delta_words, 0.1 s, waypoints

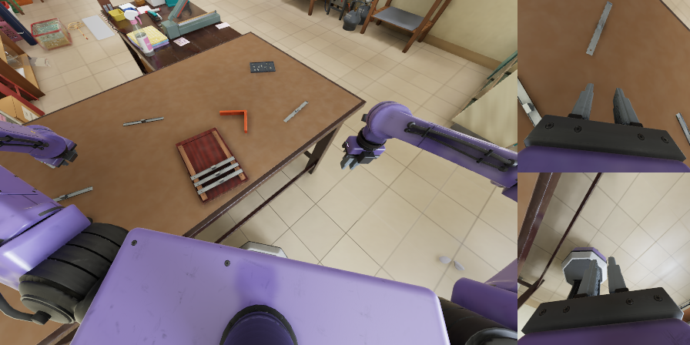R 307 517 313, 0 100 0, 100 0 -3, 19. L -731 559 372, -55 79 28, 31 -12 94, 38. Base. Camera 628, 0 88 48, 100 0 0

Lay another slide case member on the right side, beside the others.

R right 0 tipaway 0 L left 90 up 1 away 5 tipnear 2 cw 6 tipleft 8 B500500500
